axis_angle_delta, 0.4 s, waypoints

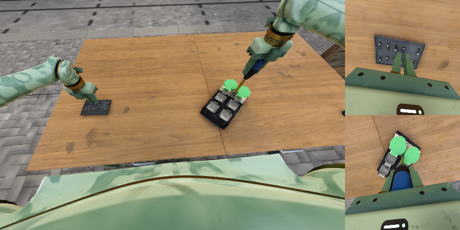R 486 -360 225, 1 -1 -100, 0 -100 1, 36. L 525 379 47, 1 0 -100, -13 -99 0, 9. Base. Camera 142 -6 561, 45 -4 -89, -9 -100 0

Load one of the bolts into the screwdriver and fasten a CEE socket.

right position: -0.1 -0.1 -1.8; rotation: -0.77 0.55 -0.32 0.1; gripper: 2.6
left position: 0.0 0.0 0.0; gripper: 1.0
base: 0.0 0.0 0.0
